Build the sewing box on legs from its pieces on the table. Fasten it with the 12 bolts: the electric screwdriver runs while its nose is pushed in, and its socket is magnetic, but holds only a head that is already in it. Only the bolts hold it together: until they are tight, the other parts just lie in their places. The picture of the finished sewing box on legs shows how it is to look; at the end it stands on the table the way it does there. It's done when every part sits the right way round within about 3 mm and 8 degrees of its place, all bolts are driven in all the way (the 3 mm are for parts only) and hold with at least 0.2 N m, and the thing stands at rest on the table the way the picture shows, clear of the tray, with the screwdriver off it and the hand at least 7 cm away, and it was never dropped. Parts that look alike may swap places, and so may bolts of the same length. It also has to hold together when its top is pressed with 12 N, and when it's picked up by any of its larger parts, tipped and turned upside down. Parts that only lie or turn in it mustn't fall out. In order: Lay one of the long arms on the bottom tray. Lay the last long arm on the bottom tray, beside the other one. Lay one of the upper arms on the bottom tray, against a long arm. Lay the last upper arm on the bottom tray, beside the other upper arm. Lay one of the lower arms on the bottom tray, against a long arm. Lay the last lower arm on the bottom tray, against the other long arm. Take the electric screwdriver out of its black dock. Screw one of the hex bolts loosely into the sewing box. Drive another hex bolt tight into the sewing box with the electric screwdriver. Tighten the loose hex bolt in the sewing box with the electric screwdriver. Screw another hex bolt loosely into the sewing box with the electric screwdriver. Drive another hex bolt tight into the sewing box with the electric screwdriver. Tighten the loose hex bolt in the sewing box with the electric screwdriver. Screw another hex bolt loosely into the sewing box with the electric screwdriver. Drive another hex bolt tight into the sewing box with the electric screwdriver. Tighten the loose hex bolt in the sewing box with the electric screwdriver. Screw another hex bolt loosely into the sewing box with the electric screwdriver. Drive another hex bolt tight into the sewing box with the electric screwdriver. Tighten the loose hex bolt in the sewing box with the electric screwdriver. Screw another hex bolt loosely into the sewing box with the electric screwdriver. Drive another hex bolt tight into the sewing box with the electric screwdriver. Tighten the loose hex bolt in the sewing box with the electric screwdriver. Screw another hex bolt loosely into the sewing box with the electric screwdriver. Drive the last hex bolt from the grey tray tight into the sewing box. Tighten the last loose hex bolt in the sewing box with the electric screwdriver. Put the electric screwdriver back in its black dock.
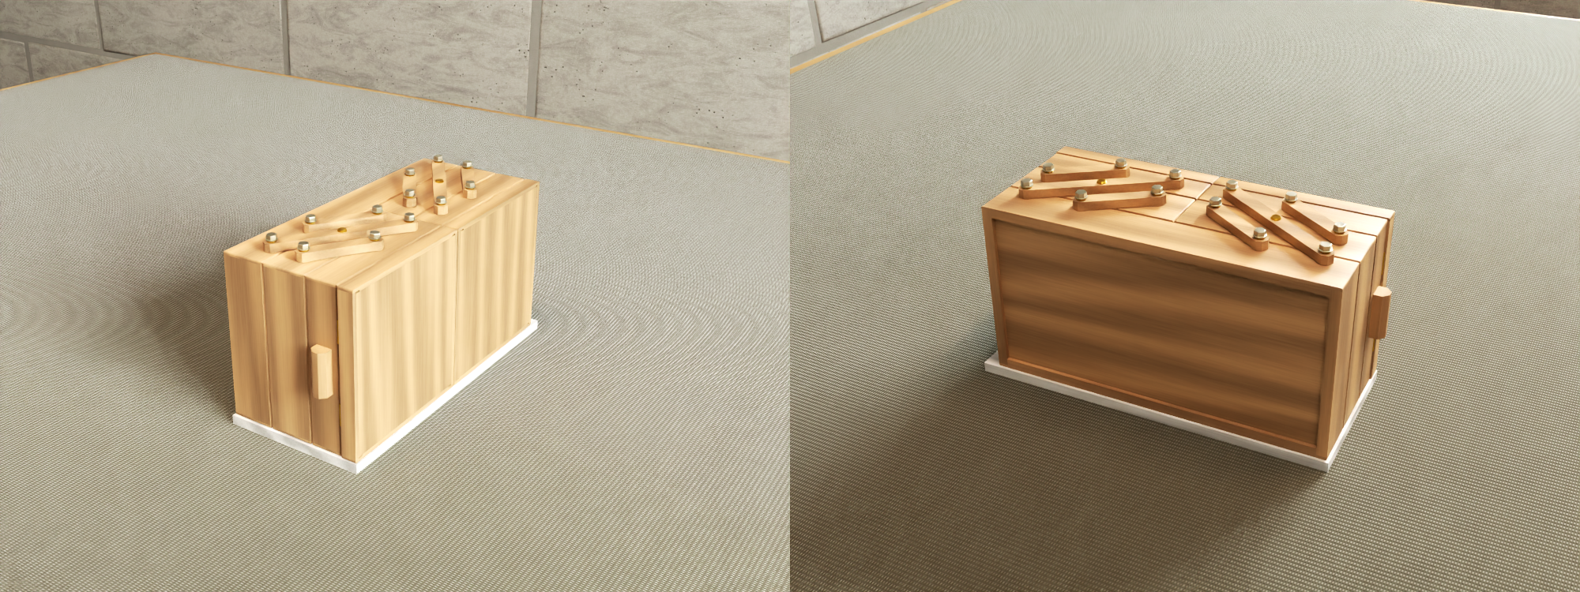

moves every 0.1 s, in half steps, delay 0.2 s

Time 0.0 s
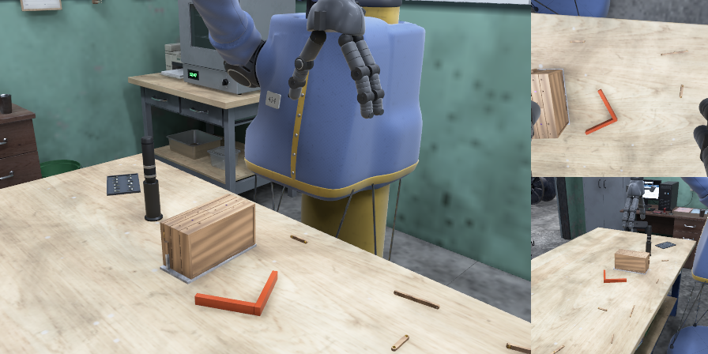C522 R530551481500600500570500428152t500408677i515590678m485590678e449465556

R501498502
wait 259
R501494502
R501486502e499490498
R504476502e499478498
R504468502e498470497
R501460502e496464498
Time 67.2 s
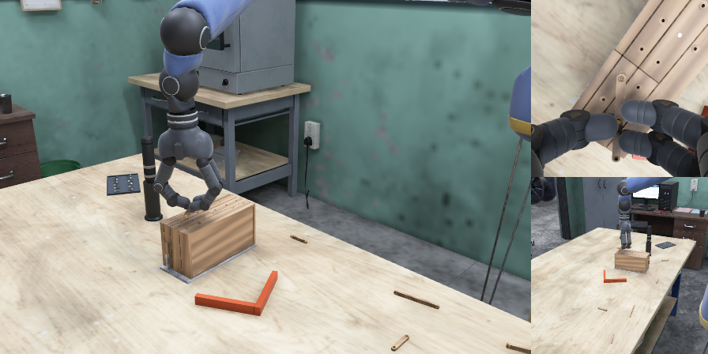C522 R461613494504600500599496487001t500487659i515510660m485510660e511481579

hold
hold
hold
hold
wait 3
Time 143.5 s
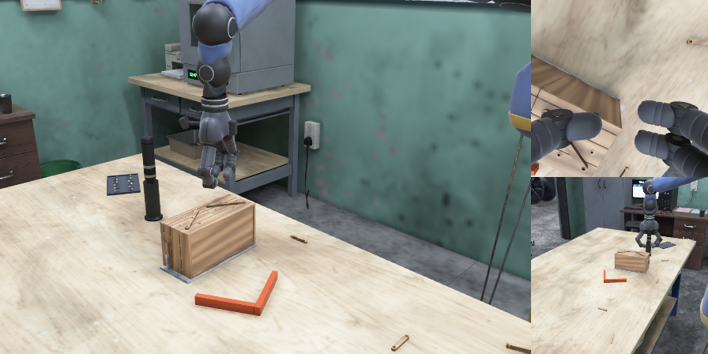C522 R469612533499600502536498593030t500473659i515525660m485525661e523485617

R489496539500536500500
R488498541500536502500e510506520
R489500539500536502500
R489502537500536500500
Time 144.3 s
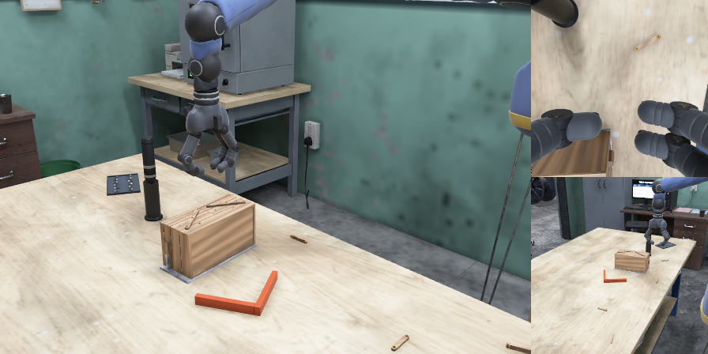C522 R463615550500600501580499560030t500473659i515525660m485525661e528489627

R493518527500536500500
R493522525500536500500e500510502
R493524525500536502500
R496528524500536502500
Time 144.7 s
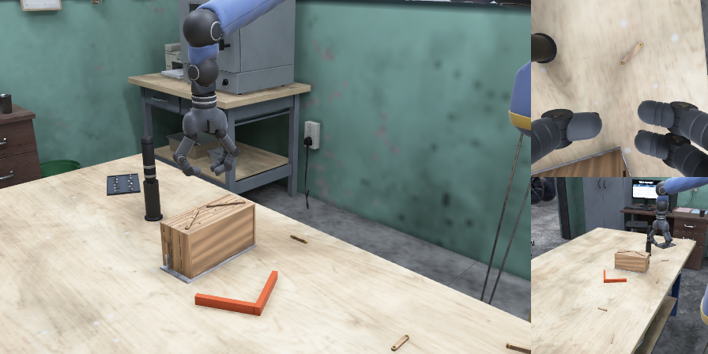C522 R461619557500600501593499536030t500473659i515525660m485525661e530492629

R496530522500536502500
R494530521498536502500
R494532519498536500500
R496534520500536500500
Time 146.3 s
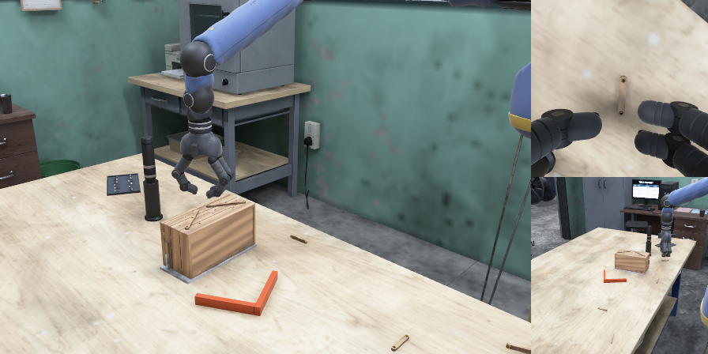C522 R457637567500600500597500475030t500473659i515525660m485525661e530499630

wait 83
R504500501t500506500i500496500m500495500
R507514505498500498500t500507500i500495500
R510530512499500496500i500495500m500494500
R508532514499500496500t500503500i500495500m500495500
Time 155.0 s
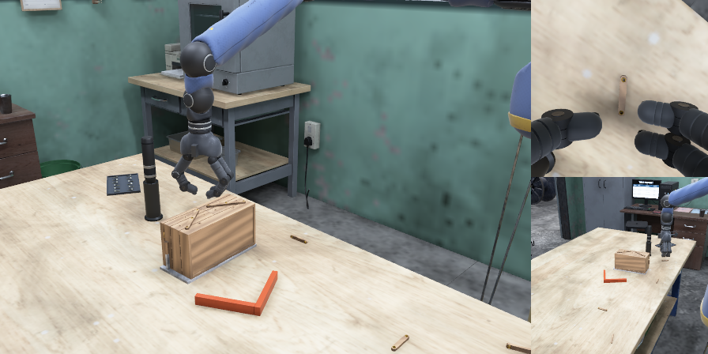C522 R457637567500600500597500475025t500475659i515524660m485523661e530499630

R506526509t500502500i500496500
R505520505t500498500i500499500m500499500
R504516501500500500500t500500499i500498499m500498499
R502510498t500503498i500497498m500496498
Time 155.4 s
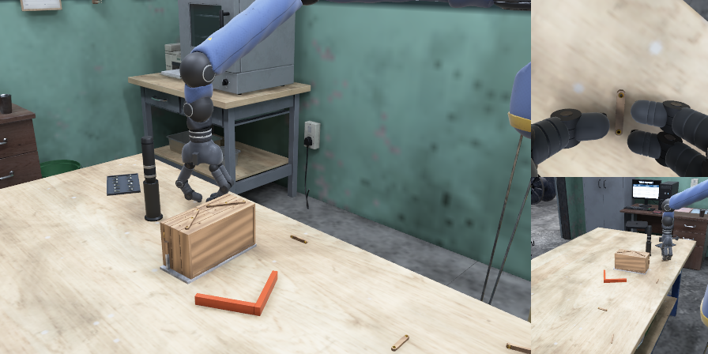C522 R459645570503600499597497475015t500480659i515518660m485518661e529502629

R502504498
hold
Rt500500501i500501501m500502501
Rt500499502
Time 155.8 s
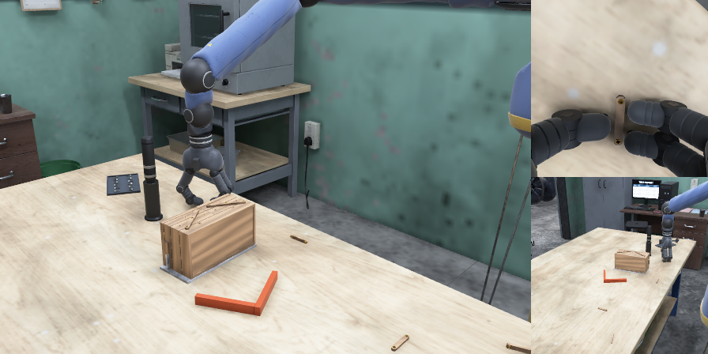C522 R459647570503600499597497475010t500482657i515515658m485514659e529503628

hold
Ri500501501
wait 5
Rt500504500i500497500m500497500
Rt500505500i500495500m500495500
Rt500505500i500495500
Rt500504500i500495500m500495500
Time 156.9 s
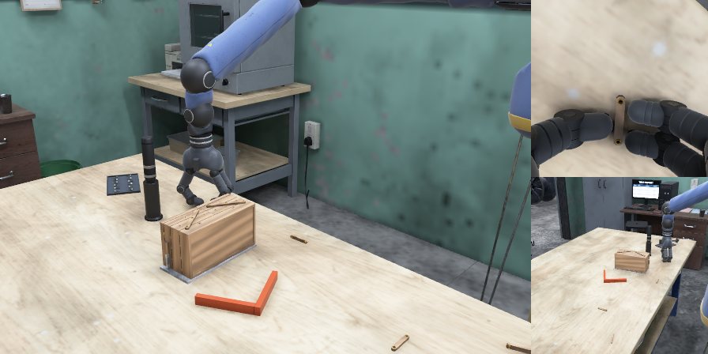C522 R459647570503600499597497475006t500485659i515514660m485513660e529503628

Rt500504500i500495500m500495500
Rt500499500i500499500m500499500
Rt500500499i500499499m500499499
Rt500502498i500498498m500498498
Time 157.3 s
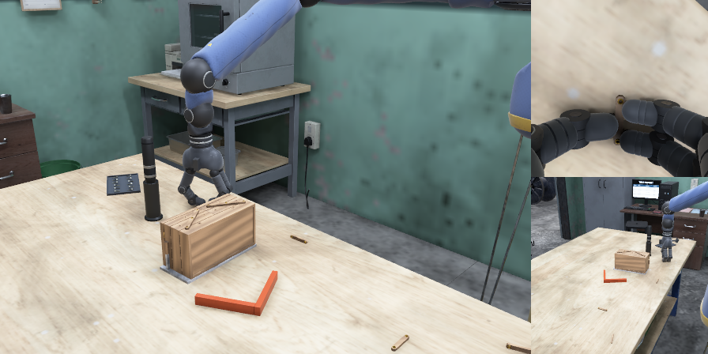C522 R459647570503600499597497475002t500487659i515511661m485511660e529503628

Rm500499499
Rt500503499i500497499m500498499
hold
hold
hold
hold
hold
hold
hold
hold
hold
hold
hold
hold
hold
hold
hold
hold
Rt500503498
Ri500498499
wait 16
R502494498
hold
R504490499
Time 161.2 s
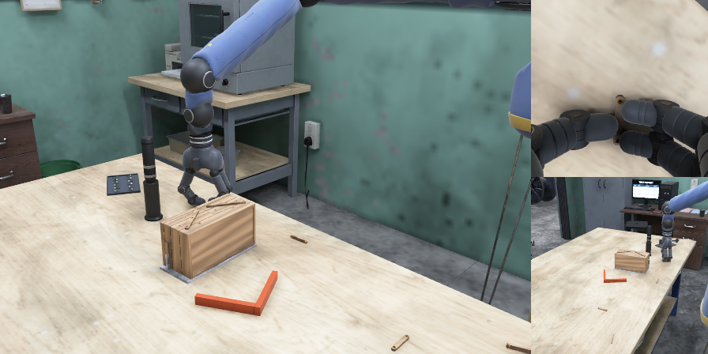C522 R459647570503600499597497475001t500487658i515511660m485511660e529503628

R504482499i500497499m500497499
R503470494
R505452483500498502500
R507436471501498504500t500504498e502478502
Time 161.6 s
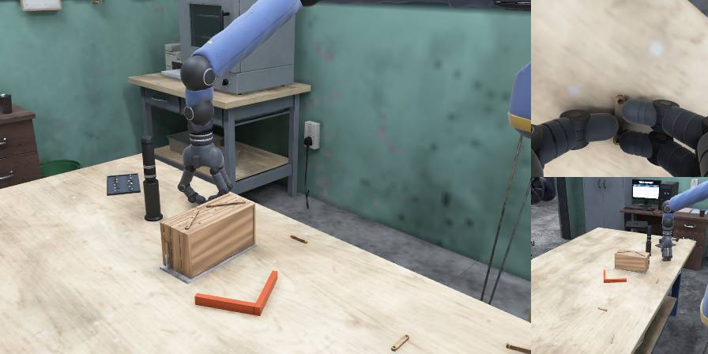C522 R459644569503600499597497475001t500487659i515511660m485511660e530502630

R507422463501498506500
R506414456501496506500
R507412452501496506500
R508414447503496507500
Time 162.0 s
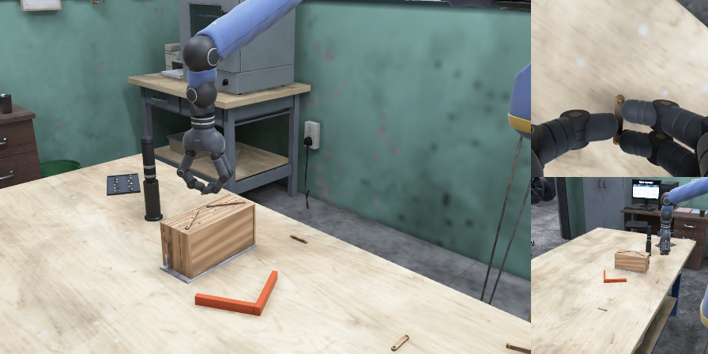C522 R460628562498600499597501477001t500487659i515511660m485511660e531497632

R509422439503496507500e486474477
R510432427503496507500
R510446416503496507500
R513464409501496506500
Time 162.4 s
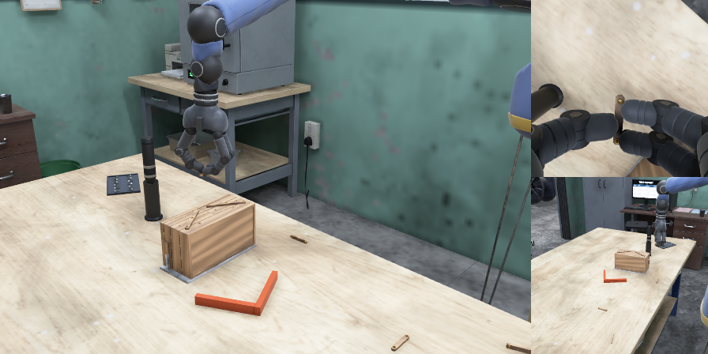C522 R461612548493600500598507480001t500487659i515511660m485511660e530491629

R512478403501496506500e466486441
R512490405503496507500
R512494403501496506500
R514500403501496506500e467496429
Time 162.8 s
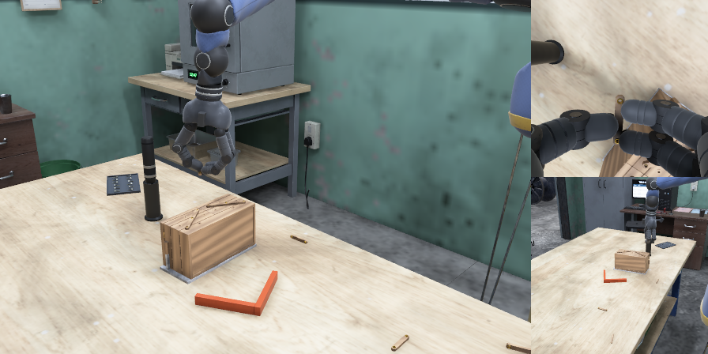C522 R463607528488599502598513483001t500487659i515511660m485511660e523488616

R514502403500496508500
R514506403500496508500
R515510411501496506500e474504424
R512512423501496506500
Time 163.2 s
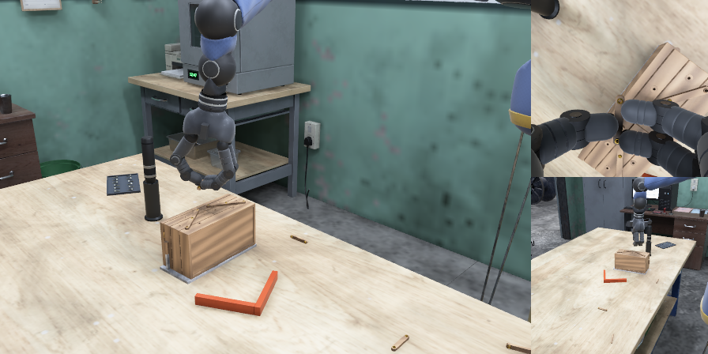C522 R465609504482598502597518486001t500487659i515511660m485511660e515487600

R507518450
R505520474
R503512493
hold
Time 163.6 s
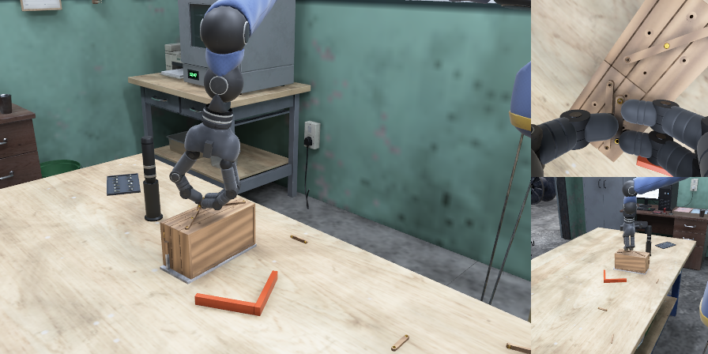C522 R466613495480598503597520488001t500487659i515511660m485511660e512488589

hold
hold
hold
hold
hold
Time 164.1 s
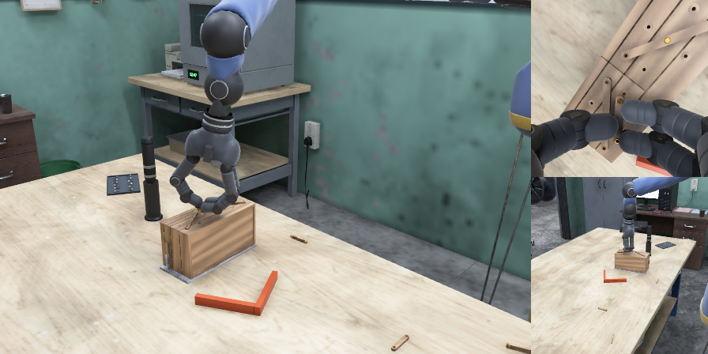C522 R466613495480598502597520488001t500487659i515511660m485511660e512488589

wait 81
R502498500
R502508498
R503520496
R503522496
R502516498500500502500
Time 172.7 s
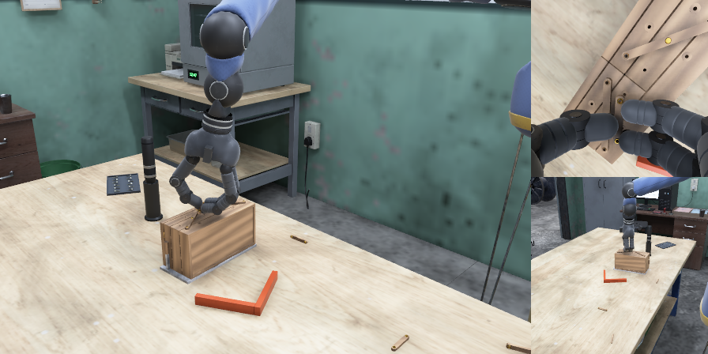C522 R466615495480598502597520488001t500487659i515511660m485511660e512490588

R504508501
hold
hold
hold
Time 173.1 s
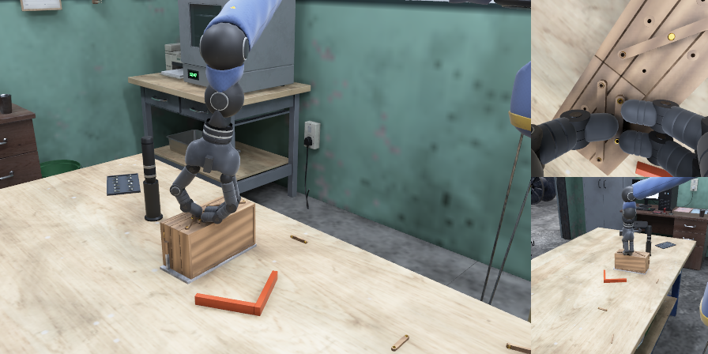C522 R466619495479598502597521488001t500487659i515511660m485511660e512491588

R502496498
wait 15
R502498498
R502500498
R502500498
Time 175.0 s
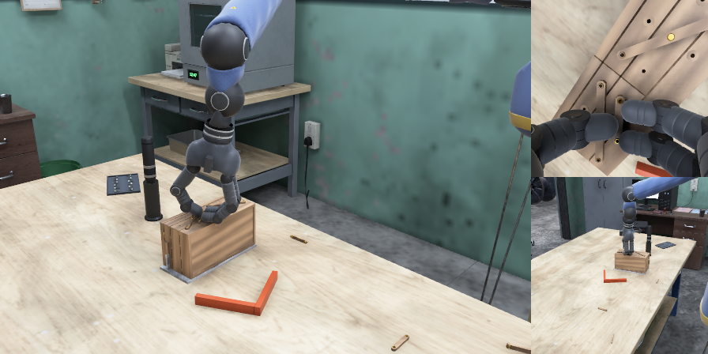C522 R466619495479598502597521488001t500487659i515511660m485511660e512491588

R502500498
R502496500
Rm500498499
hold
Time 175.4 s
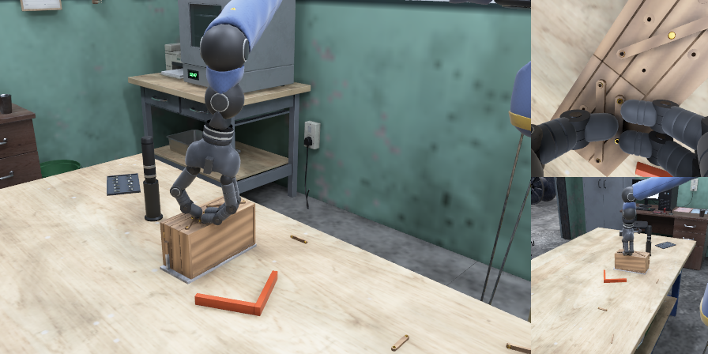C522 R466619495479598502597521488001t500487659i515511660m485511660e511491588

R504496499
hold
hold
hold
hold
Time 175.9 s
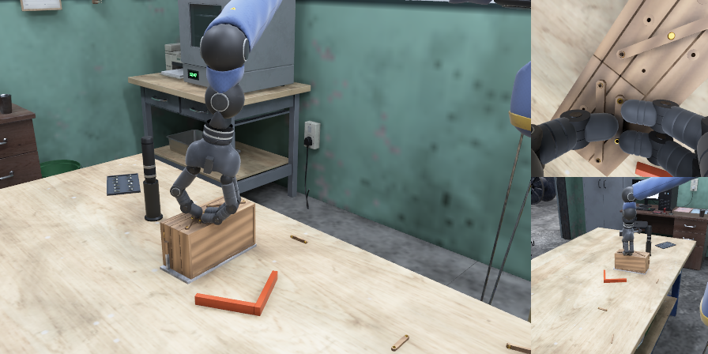C522 R466619495479598502597521488001t500487659i515511660m485511660e512491588

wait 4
Rt500503498i500498499
Rt500501500i500499500m500499500
Rt500499500i500501500m500501500
Rt500497500i500503500m500503500
hold
Rt500499500
hold
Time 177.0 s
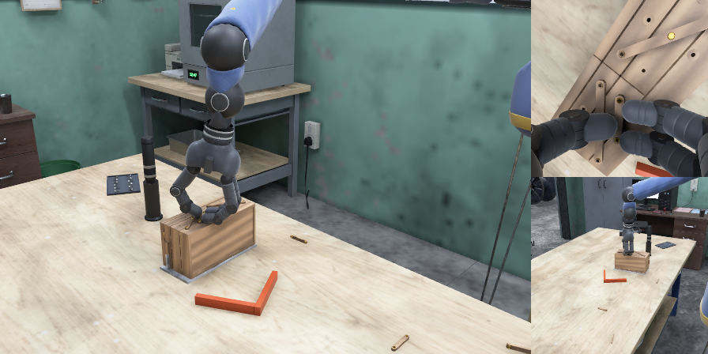C522 R466619495479598502597521488006t500485659i515513660m485513660e511491588

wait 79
R504490499t500492500i500508500m500508500
R507480497t500488500i500512500m500512500
R519480485500504498500
R540492469498508498500
R561506455498512498500
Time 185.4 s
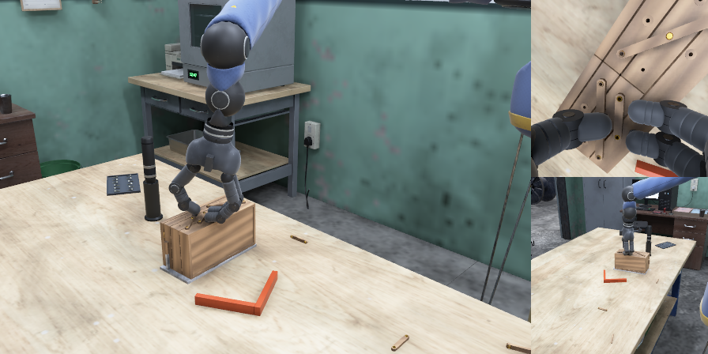C522 R467617494479598502597521487022t500477659i515521660m485521660e511490587

R573514447497514495500e490514457
R579516439497516495500
R583516438497516495500
R585518439497516493500e492520448
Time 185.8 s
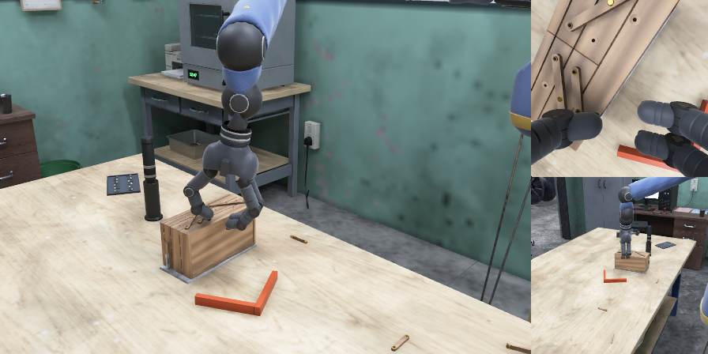C522 R480619484482598502596518478030t500473659i515525660m485525660e509493579

R582516440495518493500
R583514438497518493500
R583512436497516493500e493518438
R585518439497516493500
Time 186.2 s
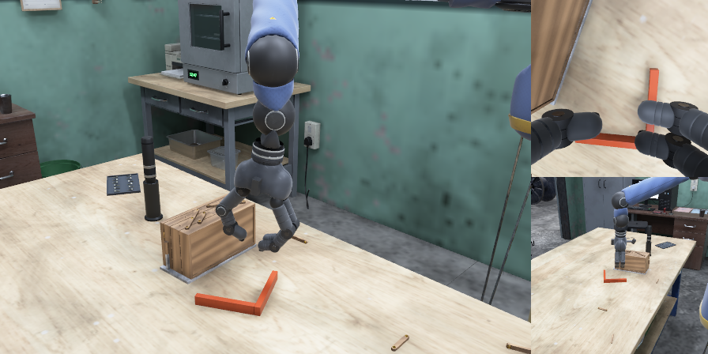C522 R498623471486599502593513465030t500473659i515525660m485525660e508497566

R582518440497516495500
R584520441497516495500
R582514440497516493500e502524435
R582518442499516494500
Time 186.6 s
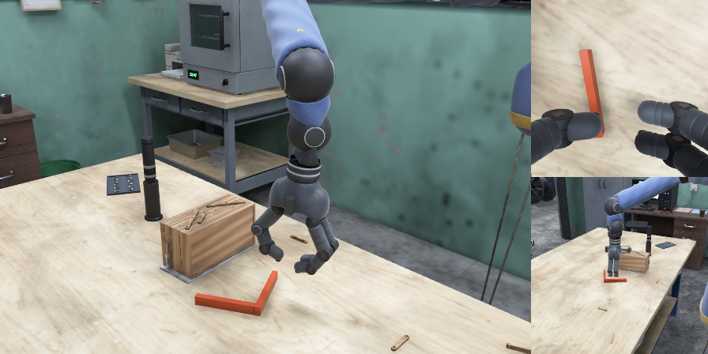C522 R518628455491600501587509452030t500473659i515525660m485525660e507502552

R583516438497516495500
R585518439497516493500e508532434
R580514440497518493500e510506425
R578516441499516494500e511494419
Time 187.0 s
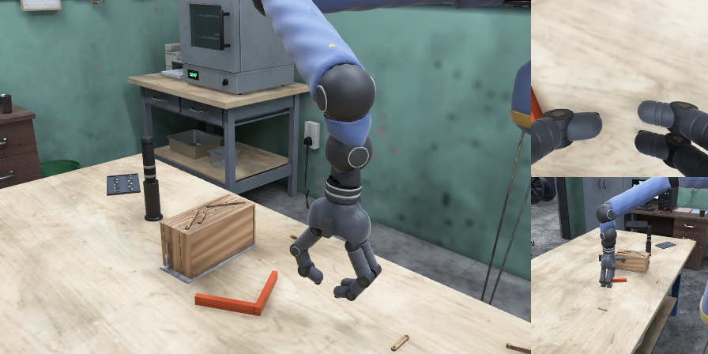C522 R534632444494600500582505443030t500473659i515525660m485525660e508507536

R578516443499516496500
R566512451499514496500e515520444
R550506463499510496500
R533504478
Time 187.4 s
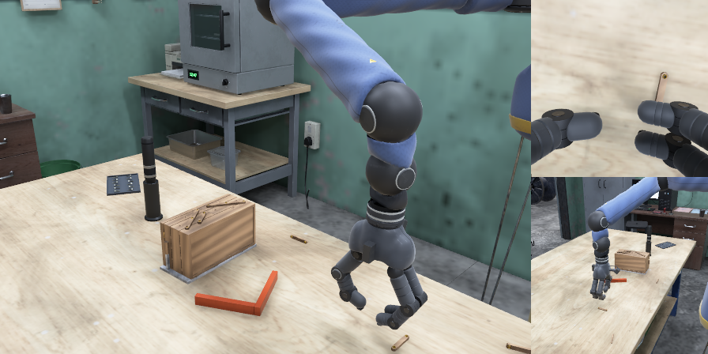C522 R550636431498600500574502433030t500473659i515525660m485525660e511508519

R518504493498502498500
hold
R500498500
hold
